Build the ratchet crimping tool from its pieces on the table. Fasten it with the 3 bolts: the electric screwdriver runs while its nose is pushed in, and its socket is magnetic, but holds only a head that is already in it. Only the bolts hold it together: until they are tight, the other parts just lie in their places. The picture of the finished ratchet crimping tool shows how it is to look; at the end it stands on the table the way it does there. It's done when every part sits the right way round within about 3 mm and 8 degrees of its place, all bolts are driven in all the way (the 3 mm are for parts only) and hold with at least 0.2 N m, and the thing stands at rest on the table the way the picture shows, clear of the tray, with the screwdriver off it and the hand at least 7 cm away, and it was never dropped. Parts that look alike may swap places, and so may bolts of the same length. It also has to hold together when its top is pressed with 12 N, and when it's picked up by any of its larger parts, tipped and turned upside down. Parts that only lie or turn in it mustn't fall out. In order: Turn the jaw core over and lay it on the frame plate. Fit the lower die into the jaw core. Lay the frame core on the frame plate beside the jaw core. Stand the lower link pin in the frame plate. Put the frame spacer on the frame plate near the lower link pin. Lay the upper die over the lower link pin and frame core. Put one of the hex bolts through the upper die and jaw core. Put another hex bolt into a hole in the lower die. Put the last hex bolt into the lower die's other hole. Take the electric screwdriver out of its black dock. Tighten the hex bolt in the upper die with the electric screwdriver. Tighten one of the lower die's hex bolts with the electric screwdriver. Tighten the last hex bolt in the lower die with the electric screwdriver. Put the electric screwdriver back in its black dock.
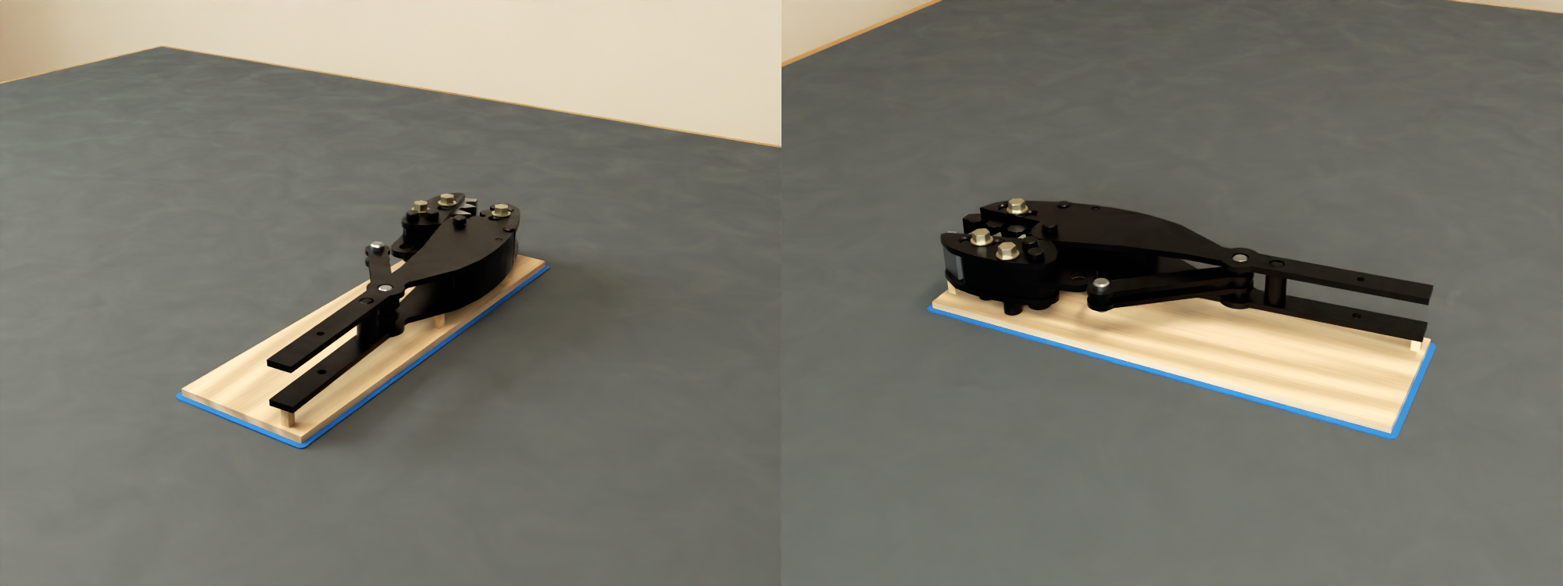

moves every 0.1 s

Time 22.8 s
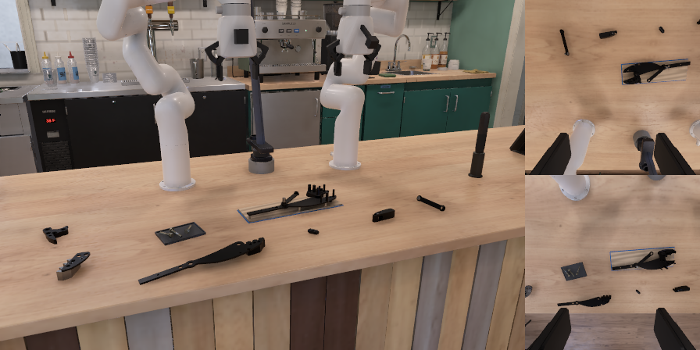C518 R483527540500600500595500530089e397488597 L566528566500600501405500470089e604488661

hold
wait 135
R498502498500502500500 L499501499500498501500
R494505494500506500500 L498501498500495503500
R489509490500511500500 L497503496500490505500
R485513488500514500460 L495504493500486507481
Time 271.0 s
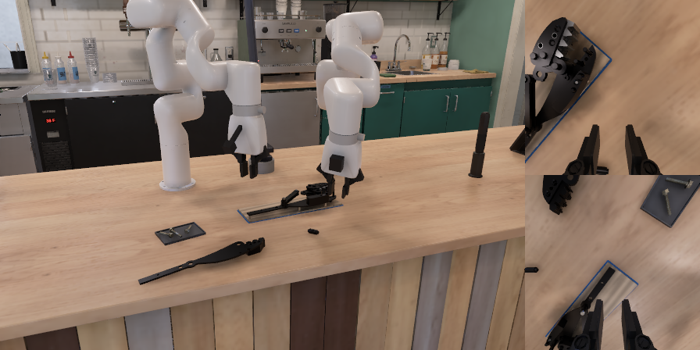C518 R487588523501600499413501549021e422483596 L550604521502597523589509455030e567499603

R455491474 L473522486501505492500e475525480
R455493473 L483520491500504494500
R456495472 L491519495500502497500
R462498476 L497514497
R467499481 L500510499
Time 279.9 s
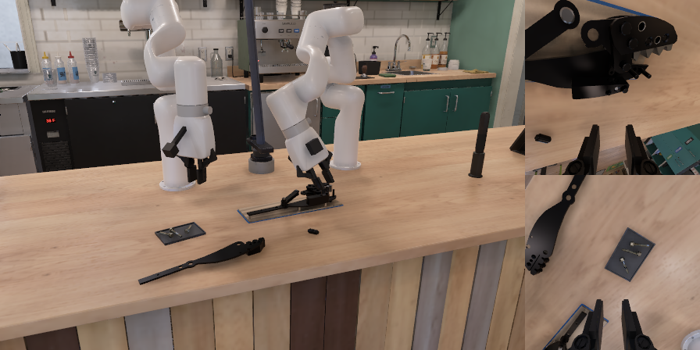C518 R457585505500600499413501549021e419483596 L543601533548587486577466554030e557492622

L491504476486488498500
L489505475487489498500
L488506473486489497500
L487507470486489498500
L486509469486490498500
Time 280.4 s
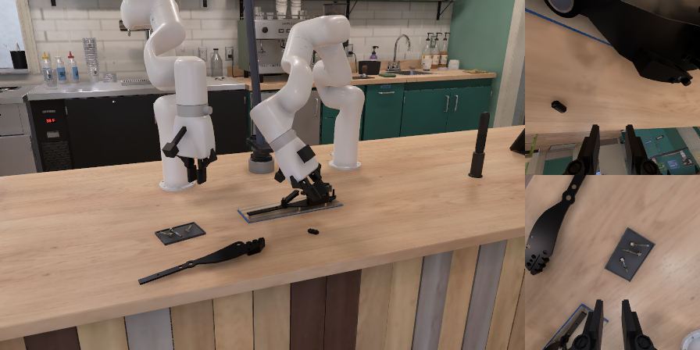C518 R457585505500600499413501549021e419483596 L537604519556579476561480577030e545501615

L487508466486490499500e474529487
L486510471488492499500
L489509475489493499500
L492508480491494500500
L495505487494497500500
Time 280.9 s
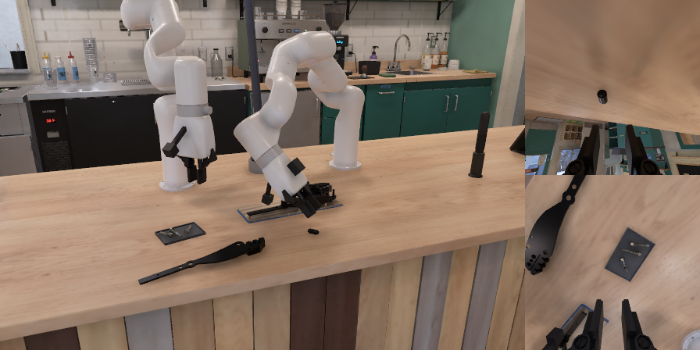C518 R457585505500600499413501549021e419483596 L531608503562572469547497588030e534516608

L497501494497499500500
L498501499
hold
L500500500
hold
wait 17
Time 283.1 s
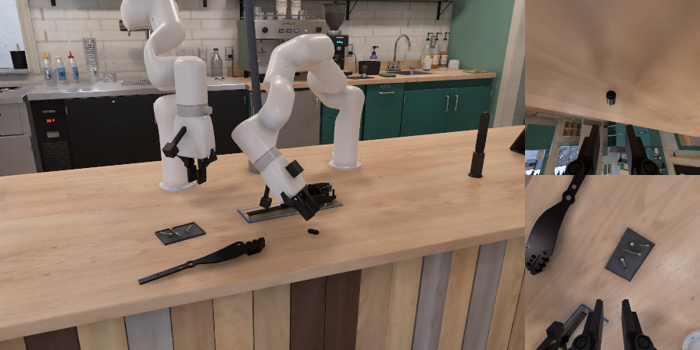C518 R457585505500600499413501549021e419483596 L530609502562571468546499589030e533517607

L500503500
L501507500
L501513500499500499500
L500518499
L499520500499501500500
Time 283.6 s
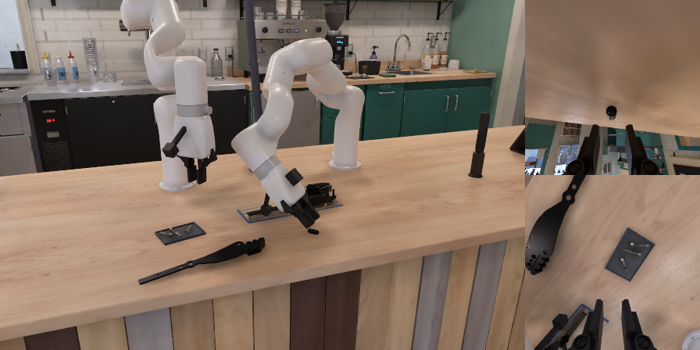C518 R457585505500600499413501549021e419483596 L530615502563571467546500589030e532520606

L500515500
L500509500
L499506500
L499502499
hold
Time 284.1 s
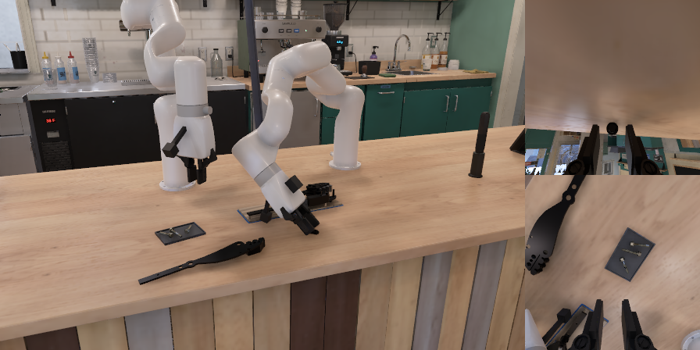C518 R457585505500600499413501549021e419483596 L530619501563570466547501588030e531522605

hold
L500500500500500500470
hold
hold
hold
hold
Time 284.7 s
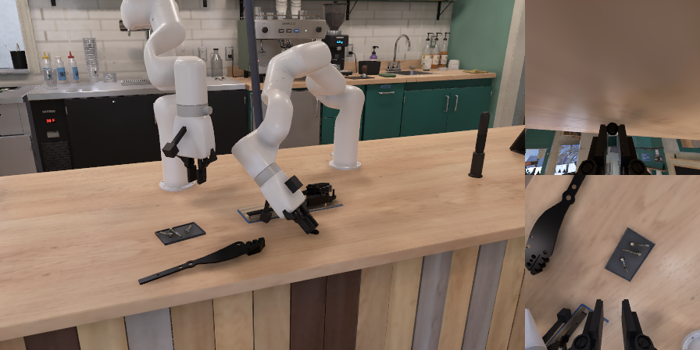C518 R457585505500600499413501549021e419483596 L530619501563570466547501588013e531522605

hold
hold
hold
hold
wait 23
R497498501 L500499500
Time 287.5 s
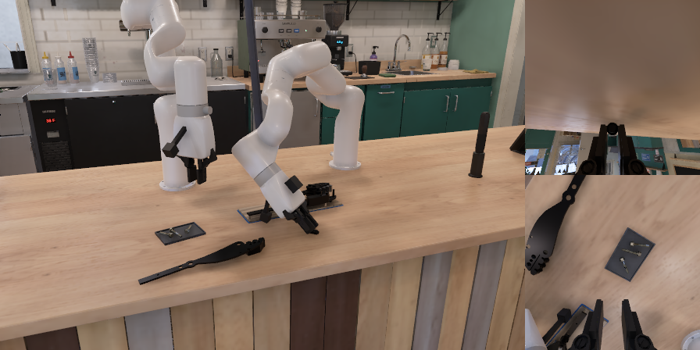C518 R457585505500600499413501549021e419483596 L530619501563570466547501588012e531522605

R491495502 L500496500
R479493504 L499490500
R465494508 L499485500
R458498510e482504519 L499482500
R459505510 L500482500501501499500
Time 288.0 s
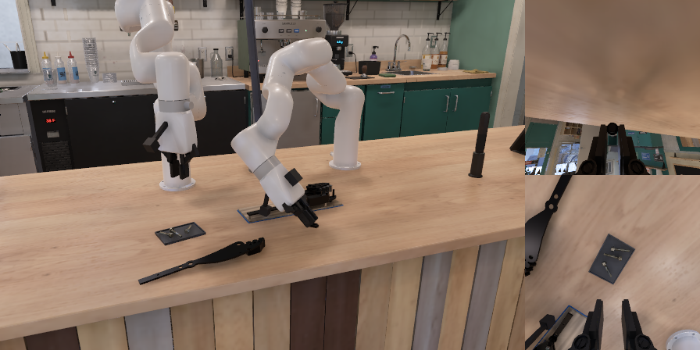C518 R445582507500600499413501549021e413484603 L530614501562570466547501588012e532520607

R468508508501500501500 L499484502503503498500
R482506505 L498486504506505497500
R492503503 L497489505509507496500
L495491505511510495500
L495494506512511494500
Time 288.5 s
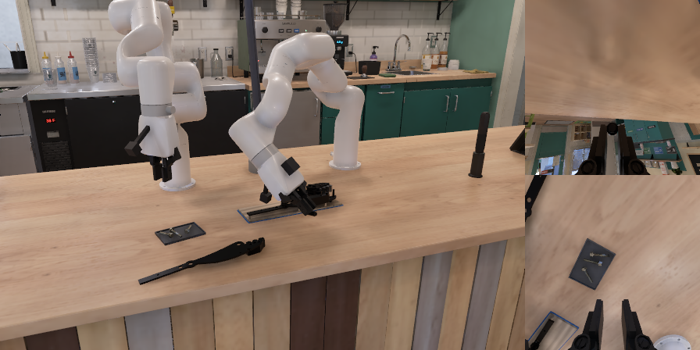C518 R433585510500600500413500549021e411485607 L528606503563571468557486581012e534516608

L495495507512512494500
R500500500 L495495507513512494500
L496496507513511494500
L494496507513511494500
L494495507513512494500
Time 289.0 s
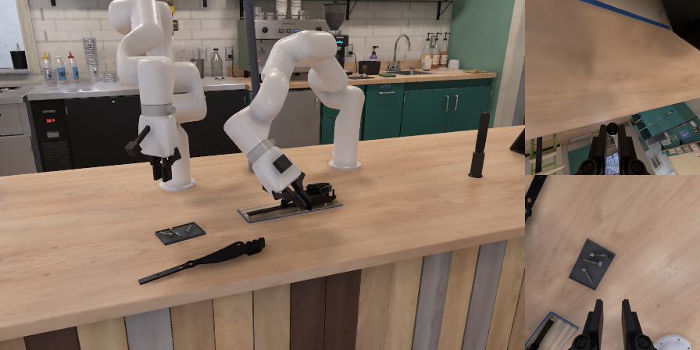C518 R433585510499600500413500549021e411485607 L525604507564571471570462560012e535514608

L496495506513512495500
L497495506512511495500
L496496506513512495500
L493496507513512495500
L494496507513511494500
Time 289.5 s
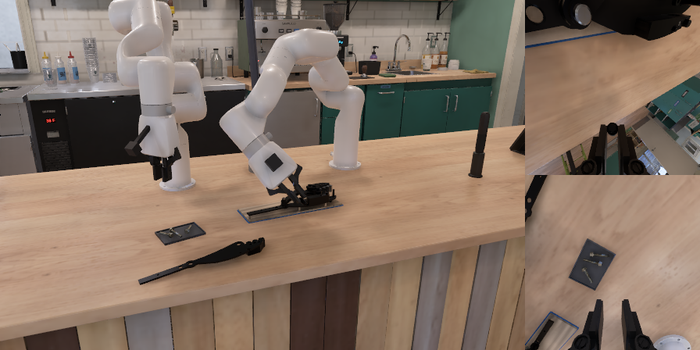C518 R433585510499600500413500549021e411485607 L523602511564572474576443531012e536513608

L494497507512511495500
L495499507513512495500
L495498506513512495500
L494498506513511496500
L494498506513512496500
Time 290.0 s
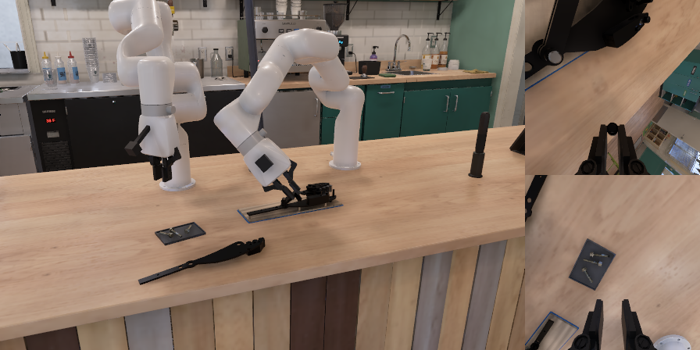C518 R433585510499600500413500549021e411485607 L520600515565573477574433498012e537512608

L495498507513512495500
L495498507513511495500
L495499507514512495500
L495500507514512496500
L494499507513512496500
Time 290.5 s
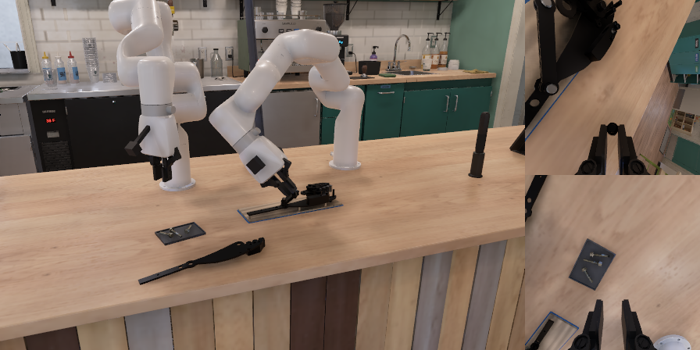C518 R433585510499600500413500549021e411485607 L517599519566573481564432464012e537513607

L494498507513511496500
L494499507513511496500
L495500507513512496500
L495500507513512496500
L496500507514512497500
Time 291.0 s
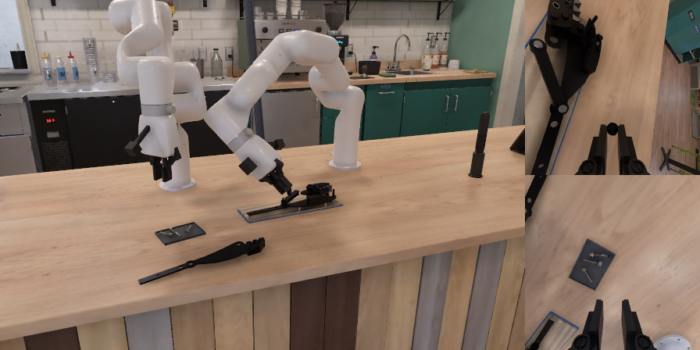C518 R433585510499600500413500549021e411485607 L514599522567572484548441435012e537513607

L495500507514512497500
L495500506513512496500
L493500507513512496500
L495501507514511497500
L495501507514511497500
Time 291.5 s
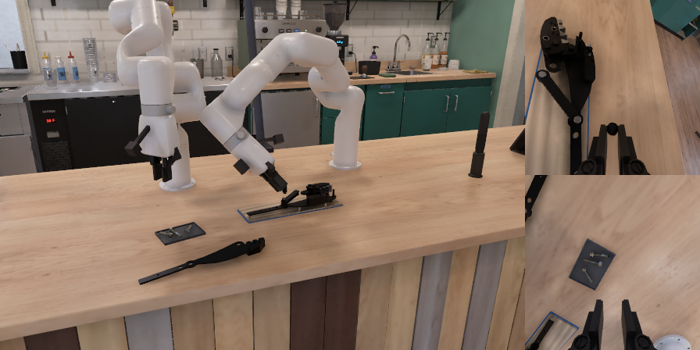C518 R433585510499600500413500549021e411485607 L511599526568572487529457415012e537515606

L495501507513511497500
L493502507513512497500
L495502506513512497500
L496502506514511497500
L495502507514512498500
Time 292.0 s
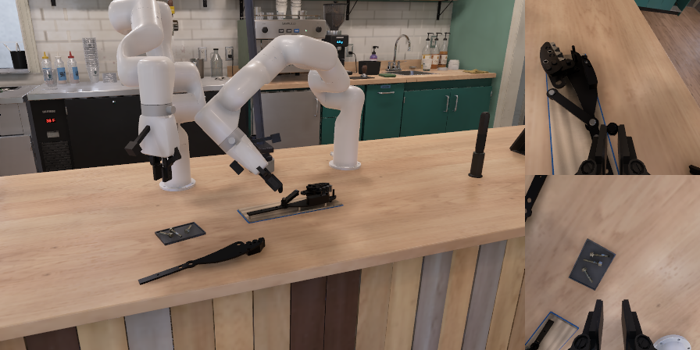C518 R433585510499600500413500549021e411485607 L508600530569572490505482402012e536517605

L496504508513511498500
L496505506511510498500
L497509504509507498500
L499514503505504499500
L500517502502502500500
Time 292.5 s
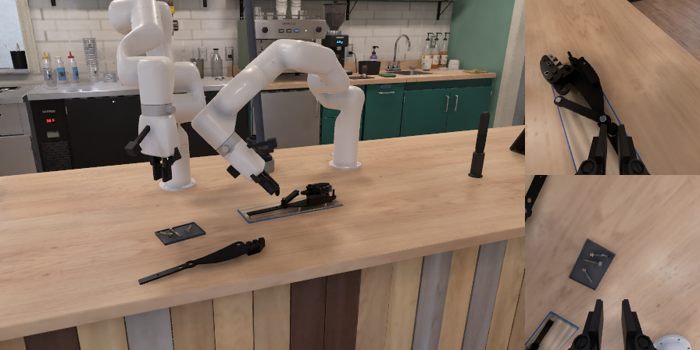C518 R433585510499600500413500549021e411485607 L506603532570571493489501401012e535519603

L500518500501501500500
L500515499
L499510500
L499504500
hold
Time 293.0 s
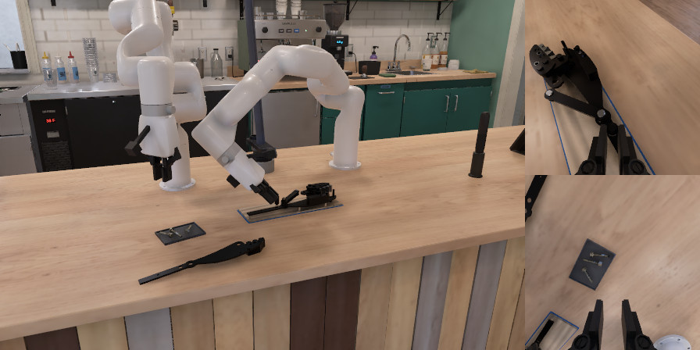C518 R433585510499600500413500549021e411485607 L506611533569572493488502401012e534522602

hold
hold
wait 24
L501501500499500499500
L501502500
L501504500
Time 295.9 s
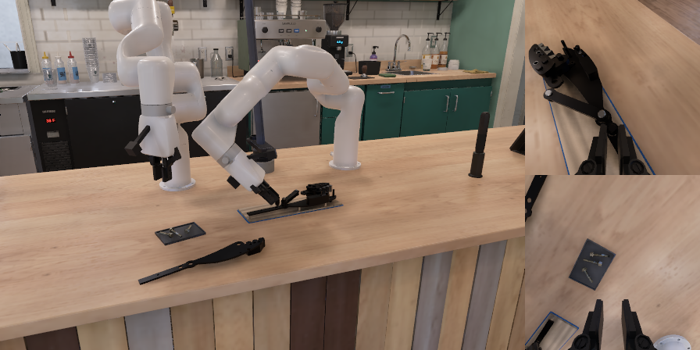C518 R433585510499600500413500549021e411485607 L506611533570571492488501401012e534522602

L500505499
L499505500
L499504500
L499504500
L500504500
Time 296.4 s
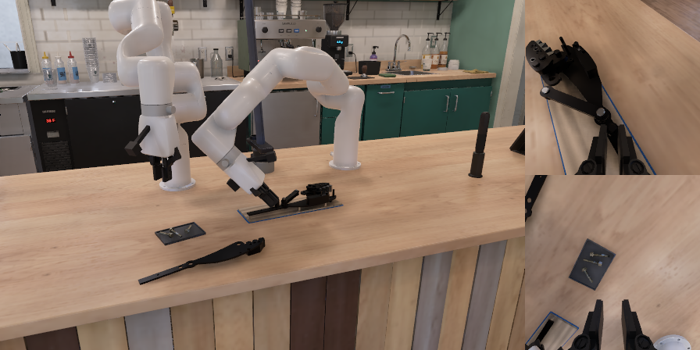C518 R433585510499600500413500549021e411485607 L506613533570571492488501401012e533523602

hold
hold
L500504500
hold
hold
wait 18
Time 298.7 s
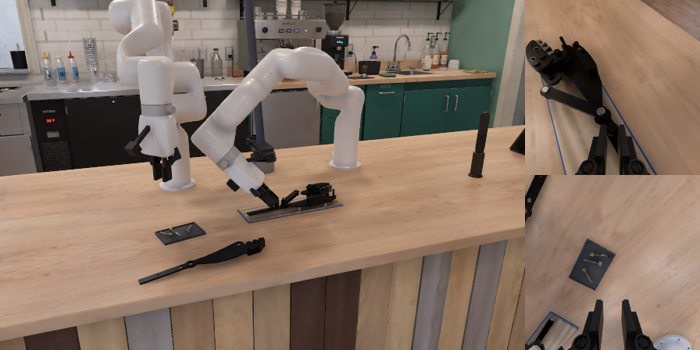C518 R433585510499600500413500549021e411485607 L506613533571570492488501401012e533524602

hold
hold
hold
hold
L500500500499500499500
L500499500
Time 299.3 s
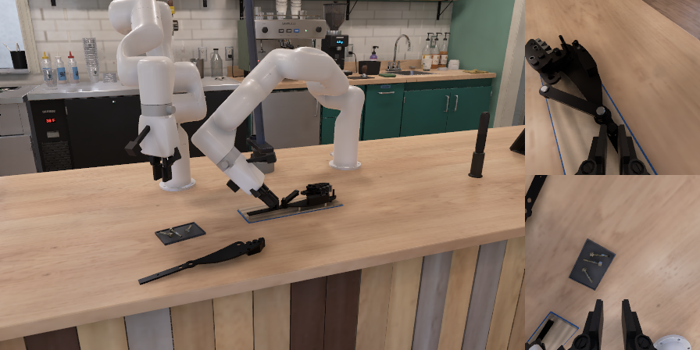C518 R433585510499600500413500549021e411485607 L506614533571570492488501401012e533524602

L500498500499501499500
L500500500
L500503499
hold
hold
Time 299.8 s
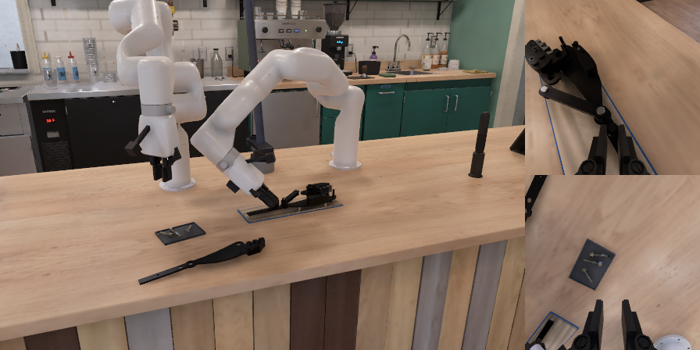C518 R433585510499600500413500549021e411485607 L506614533572569491487500401012e532524602

L501503500500500500500
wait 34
L501503500500500500514
L501503500500500500508
hold
hold
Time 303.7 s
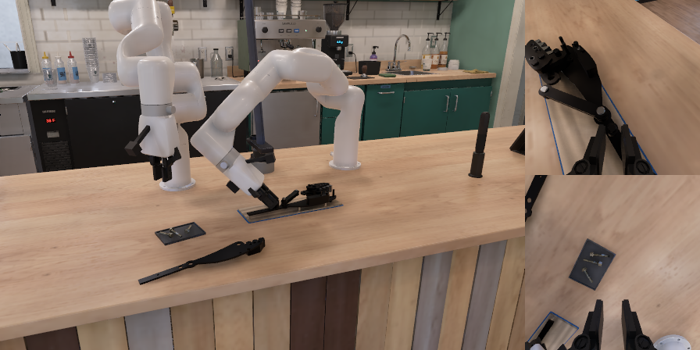C518 R433585510499600500413500549021e411485607 L506614533572569491487500401020e532524602

hold
L501502500
hold
hold
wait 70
R503500497500501499500 L501500500
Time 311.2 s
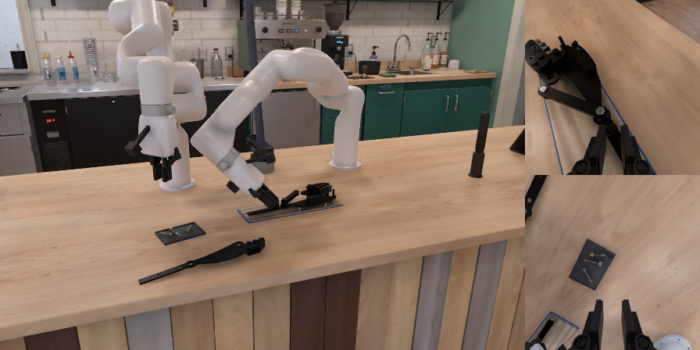C518 R433585510500600500413500549021e411485607 L506614533572569491487500401020e532524602

R508500493500502499500 L501497501
R516501485500505499540 L501491500
R526505475501507499540 L500484500
R533509468501509499540 L500481500
R536514465501510499540 L499480501
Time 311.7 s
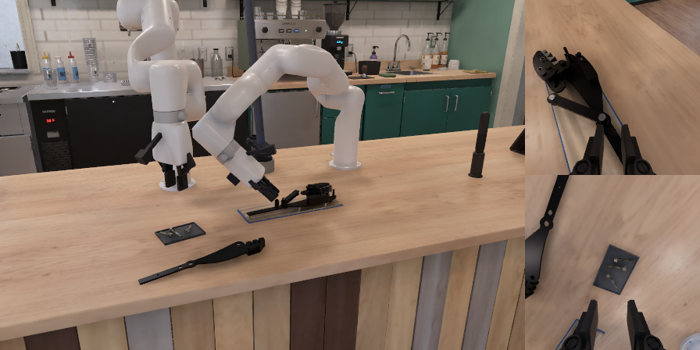C518 R446588498501600501419500559039e419483594 L506607533572569491487500401020e533521603

R536517464501510498535 L502479501500499501500
R536519466501510498500 L508478502
R534521468500510498500 L520479503498497502500
R535523468500510498500 L531483507496495504500
R533525469501509498500 L542482507494494506500
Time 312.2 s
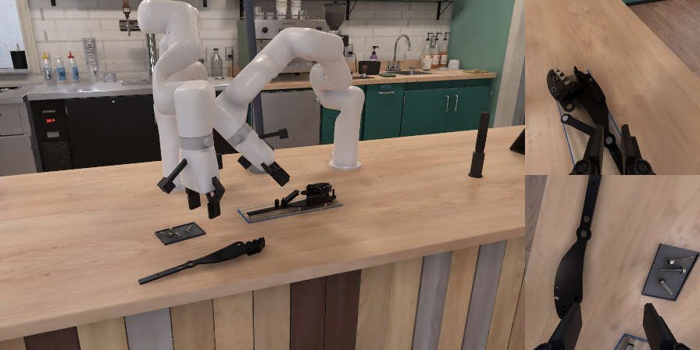C518 R465599480505600503432501573069e438488572 L516596535569572491493495400020e541510607

R530526469501509498500 L550484509494493506500
R526525473500508499500 L552485509495492507500
R522521477500506499500 L550486507495492507500
R514515482500504499500 L550488507495492507500
R506510490500503499500 L550490509495492507500
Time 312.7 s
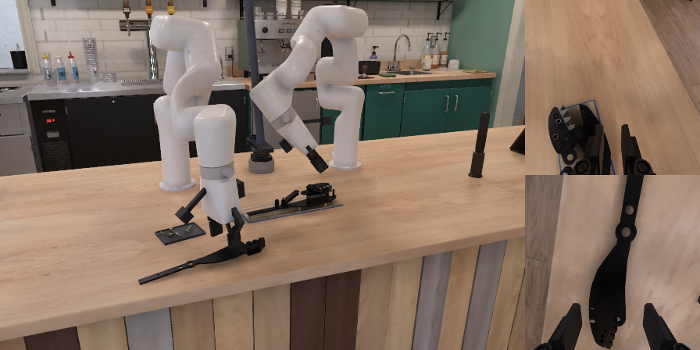C518 R477610469506600504441500581069e450500557 L541590539561579492507485401020e561491620

R503505495 L551490509495491507500
L550491509495491507500
R500500500 L551492509495491507500
L550494507495491507500
L550496507496491507500
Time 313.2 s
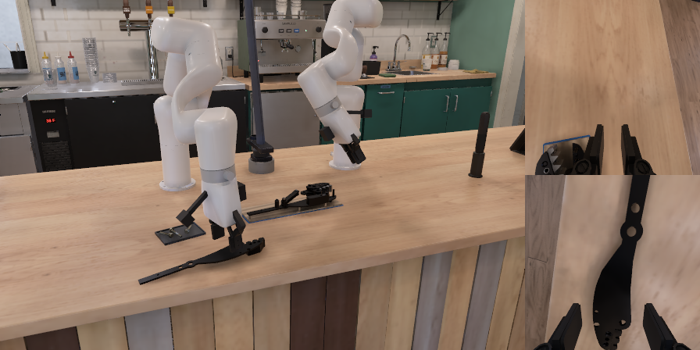C518 R478611467507600504442501581069e450501555 L569585544552585493525477406020e576484635

L552495508496491507500
L548496509496491507500
L547499509496491506500
L542502508497492506500
L533502506498494505500
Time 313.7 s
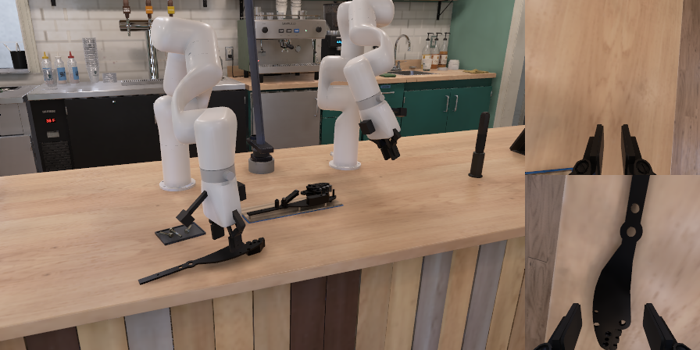C518 R478611467507600504442501581069e450501556 L596584549541591495545475414020e584483647

L525502505498495503500e509501507
L516502504499497502500
L509501502
L503500500499499500500
hold
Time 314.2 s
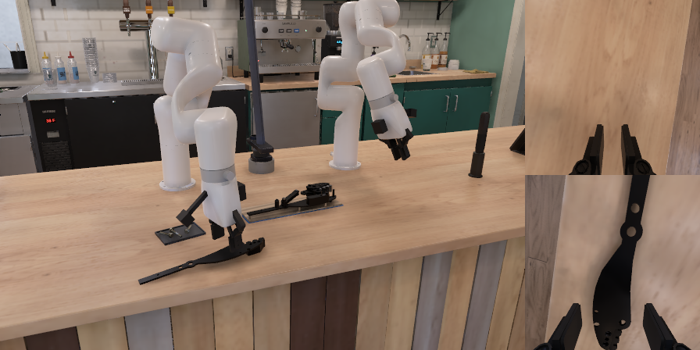C518 R478611467507600504442501581069e450501556 L603585551539592495549475417020e587483650

L500500500500500500500
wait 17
R500501500
R500506500
R501511500499500500500
R501514501
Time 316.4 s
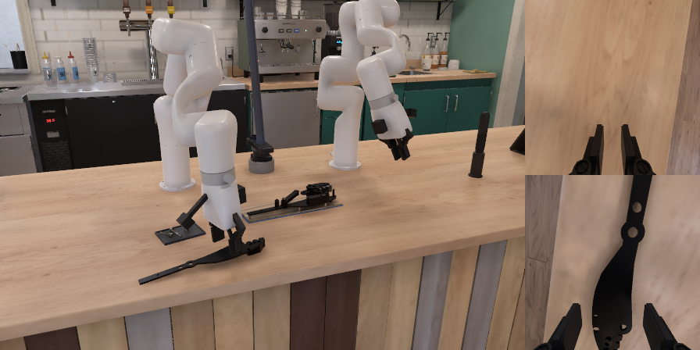C518 R478613467507600503442502581069e451501555 L603585551539592495549475417020e587483650

R501512501
R500510500
R499505500
R500502500
hold
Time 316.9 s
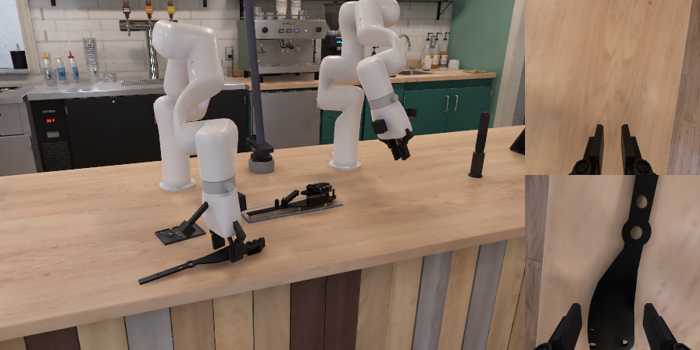C518 R478618467507600503442502581069e452503553 L603585551539592495549475417020e587483650

hold
R500500500500500499469
hold
hold
hold
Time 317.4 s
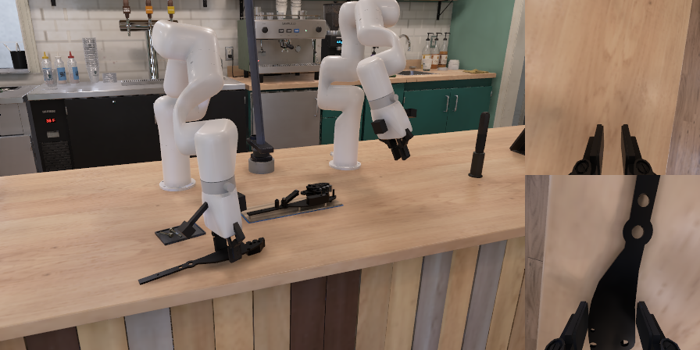C518 R478618467508600503442503581053e451503553 L603585551539592495549475417020e587483650

hold
hold
hold
hold
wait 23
R499499501
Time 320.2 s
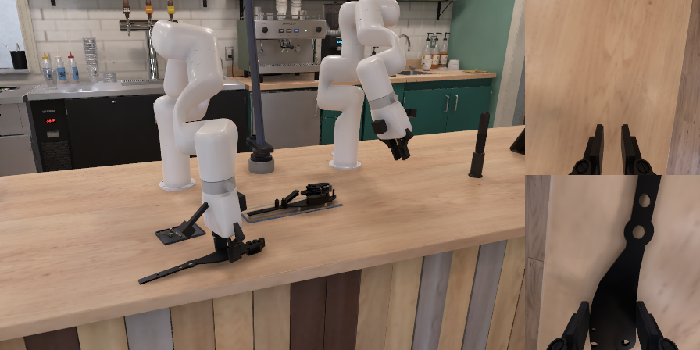C518 R478618467508600503442503581052e451503553 L603585551539592495549475417020e587483650

R500496501
R500490500
R501483499
R501477498
R503479500500500500500
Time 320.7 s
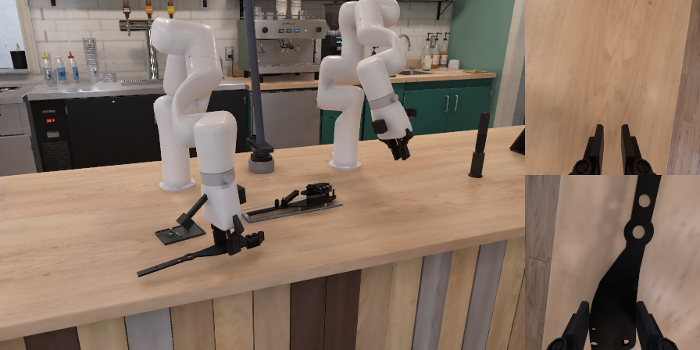C518 R478612468508600503442502581052e450500556 L603585551539592495549475417020e587483650

R508480507
R513479517500500501500
R520480527
R526484534500501501500
R531486537
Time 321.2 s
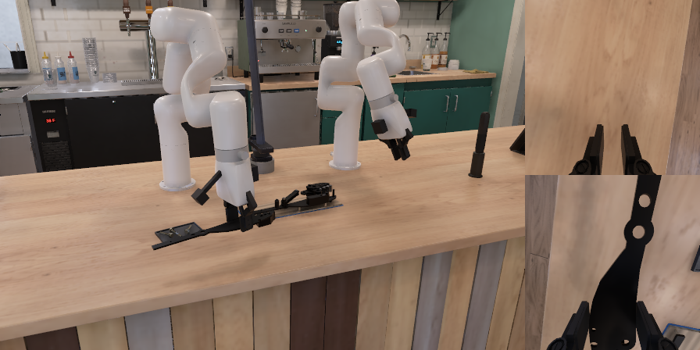C518 R486602479506600502443502582052e448494566 L603585551539592495549475417020e587483650

R532487537500500501500
R531489538500500501500
R531491539500500501500
R529493539500500501500
R529494538500500501500
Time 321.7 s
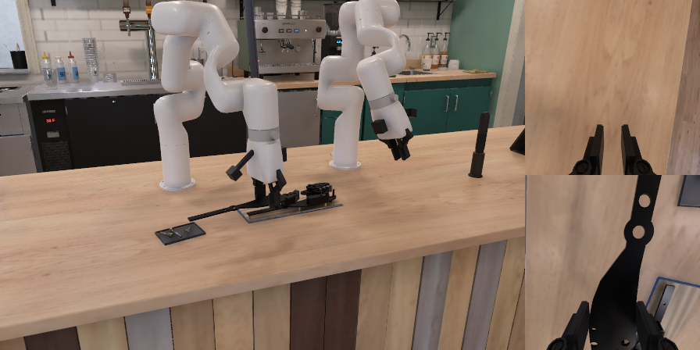C518 R503597500504600501443502582052e446489577 L603585551539592495549475417020e587483650

R530496538500500501500
R532496539500500501500
R532498540500500501500
R530501541500500501500
R529502540500500501500
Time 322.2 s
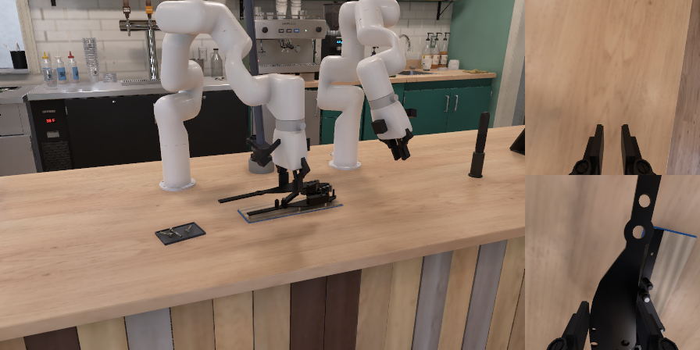C518 R518597520502600500444501583052e447488582 L603585551539592495549475417020e587483650

R528502537
R527504536500500501500
R525505532
R520506525
R514506517500500500500
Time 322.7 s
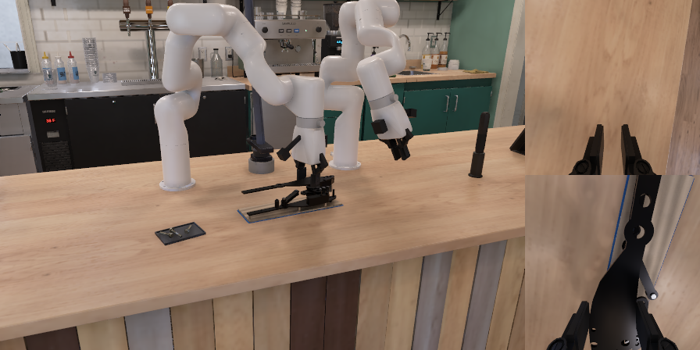C518 R533600540500600499444500583052e451489585 L603585551539592495549475417020e587483650

R509505510e508503504
R504503504
R500501500500501500500
hold
hold
